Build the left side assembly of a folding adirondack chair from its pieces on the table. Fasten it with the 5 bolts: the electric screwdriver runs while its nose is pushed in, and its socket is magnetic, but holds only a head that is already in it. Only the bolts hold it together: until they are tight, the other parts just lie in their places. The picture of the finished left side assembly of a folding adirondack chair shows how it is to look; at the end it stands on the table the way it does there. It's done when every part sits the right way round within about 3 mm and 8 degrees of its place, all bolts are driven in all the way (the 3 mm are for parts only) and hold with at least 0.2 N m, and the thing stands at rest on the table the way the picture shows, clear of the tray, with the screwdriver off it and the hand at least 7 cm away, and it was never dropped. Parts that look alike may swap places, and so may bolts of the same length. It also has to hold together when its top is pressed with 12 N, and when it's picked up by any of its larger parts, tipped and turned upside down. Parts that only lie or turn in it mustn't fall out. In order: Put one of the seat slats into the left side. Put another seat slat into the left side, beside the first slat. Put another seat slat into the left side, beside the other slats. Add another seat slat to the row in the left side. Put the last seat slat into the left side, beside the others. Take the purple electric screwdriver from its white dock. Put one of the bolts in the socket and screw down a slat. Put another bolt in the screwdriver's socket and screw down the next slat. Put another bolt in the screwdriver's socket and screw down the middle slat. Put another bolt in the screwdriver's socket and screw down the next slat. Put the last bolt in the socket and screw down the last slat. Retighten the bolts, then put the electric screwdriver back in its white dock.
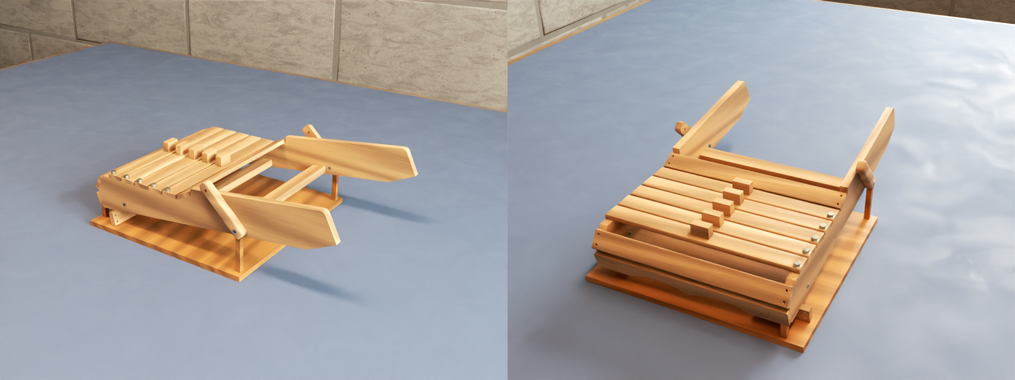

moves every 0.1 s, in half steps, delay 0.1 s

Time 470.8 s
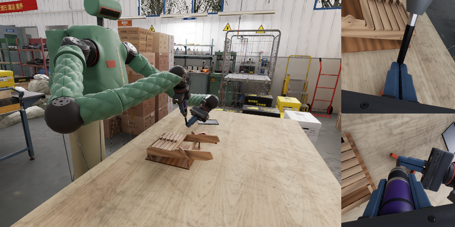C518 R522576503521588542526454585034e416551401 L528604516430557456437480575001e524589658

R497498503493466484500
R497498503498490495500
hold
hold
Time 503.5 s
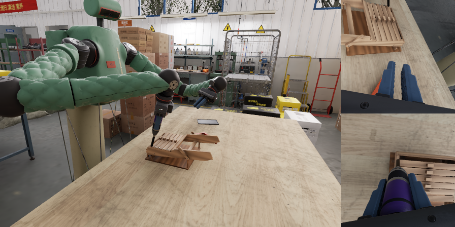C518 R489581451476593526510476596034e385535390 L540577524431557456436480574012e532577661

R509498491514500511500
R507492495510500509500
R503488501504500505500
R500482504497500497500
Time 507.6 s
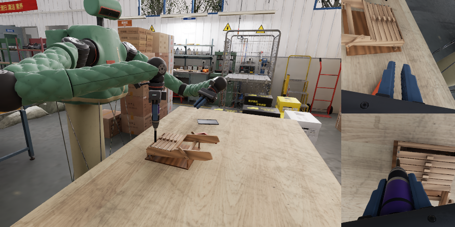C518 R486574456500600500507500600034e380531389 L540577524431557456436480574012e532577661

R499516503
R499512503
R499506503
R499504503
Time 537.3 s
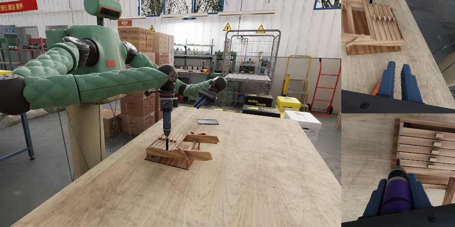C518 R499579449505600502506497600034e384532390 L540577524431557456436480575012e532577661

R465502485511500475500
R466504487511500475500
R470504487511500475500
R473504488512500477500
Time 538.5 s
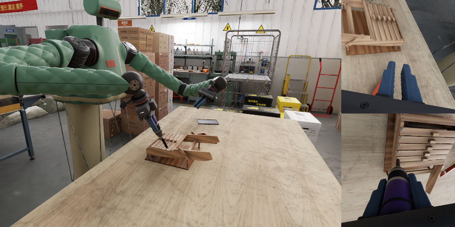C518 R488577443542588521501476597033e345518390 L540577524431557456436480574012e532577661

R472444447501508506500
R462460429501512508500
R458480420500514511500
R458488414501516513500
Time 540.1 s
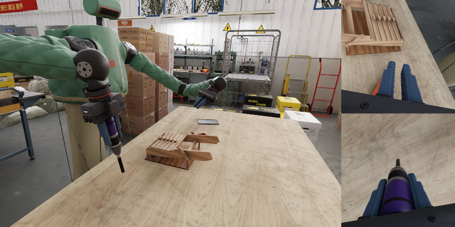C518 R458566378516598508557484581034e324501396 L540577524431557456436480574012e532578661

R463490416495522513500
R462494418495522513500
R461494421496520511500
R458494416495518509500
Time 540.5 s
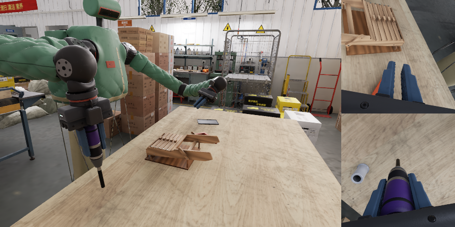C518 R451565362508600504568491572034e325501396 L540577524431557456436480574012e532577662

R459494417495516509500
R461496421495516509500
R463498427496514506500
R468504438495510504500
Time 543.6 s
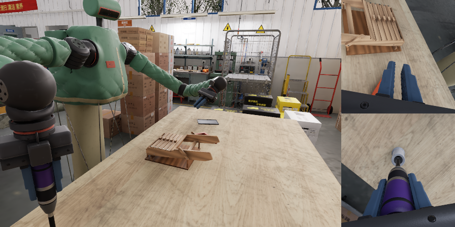C518 R437574333500600500580500560034e327503395 L540577524431557456436480574012e532577662

R498566505
R499556503
R498542501
R498528501
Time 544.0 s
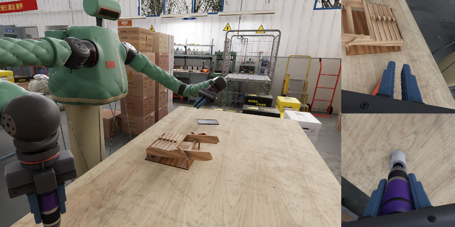C518 R437590333500600500580500560034e329506394 L540577524431557456436480574012e532577662

R499514503
R499506503
R499502503
R499500503
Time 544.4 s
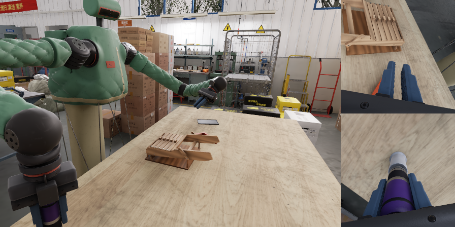C518 R437594333500600500580500560034e330507394 L540577524431557456436480574012e532577662

hold
hold
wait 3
R499502503500500500524
hold
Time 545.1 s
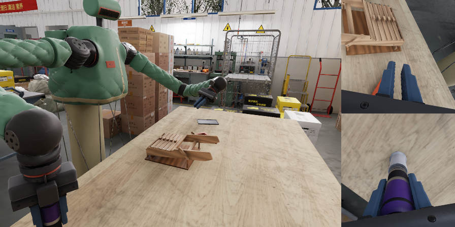C518 R437594333500600500580500560034e330507394 L540577524431557456436480574012e532577661

hold
hold
hold
hold
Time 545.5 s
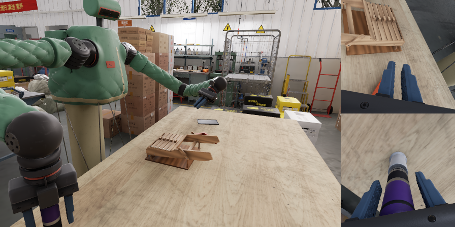C518 R438595333500600500580500560058e330507394 L540577523431557456436480574012e532577661

R497490503
R497476503
R499460503
R499436503
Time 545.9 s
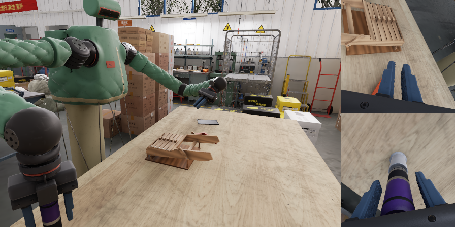C518 R437591333500600500580500560058e329506394 L540577524431557456436480574012e532577662

R498418501
R498406501
R499406503
R499420503
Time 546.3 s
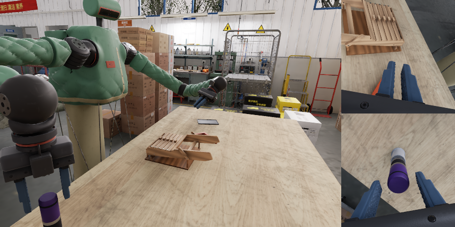C518 R437576333500600500580500560058e327504395 L540577524431557456436480574012e532577662

R498430501
R499446503
R499458503
R499478503
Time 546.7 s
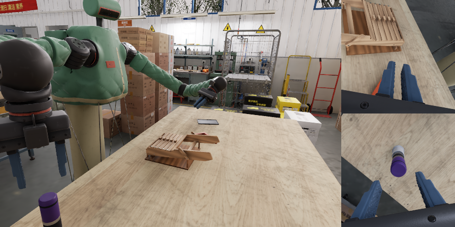C518 R437564333500600500580500560058e326502395 L540577524431557456436480574012e532577661

hold
hold
hold
hold
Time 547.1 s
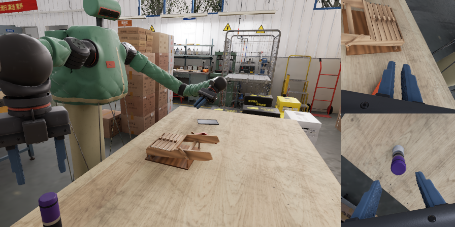C518 R437562333500600500580500560058e326502395 L540577524431557456436480574012e532577662

hold
hold
hold
hold
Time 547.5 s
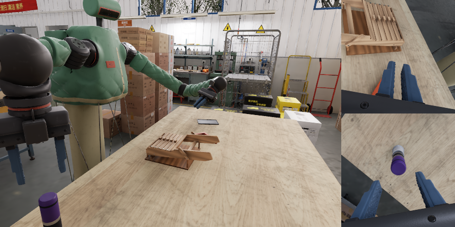C518 R437562333500600500580500560058e326502395 L540577524431557456436480574012e532577662

done
